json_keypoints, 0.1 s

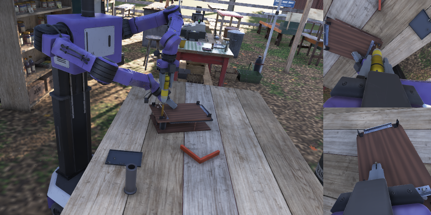R 465 220 92, 53 52 -67, 69 -72 0, 2. L 479 75 260, 0 0 -100, -48 -88 0, 34. Base. Camera 1014 -883 685, -44 78 -45, 84 53 10
{"right": {"points": [400.6, 157.7, 171.7, 457.2, 227.9, 91.9, 472.2, 212.4, 91.8]}, "left": {"points": [478.5, 74.5, 380.2, 466.1, 51.2, 260.1, 492.0, 98.3, 260.3]}, "base": [0.0, 0.0, 0.000]}

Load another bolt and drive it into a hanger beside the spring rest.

{"right": {"points": [401.9, 157.4, 170.1, 458.9, 226.7, 89.7, 472.8, 212.3, 89.7]}, "left": {"points": [480.1, 75.9, 396.1, 475.4, 66.8, 276.1, 485.2, 84.7, 276.1]}}
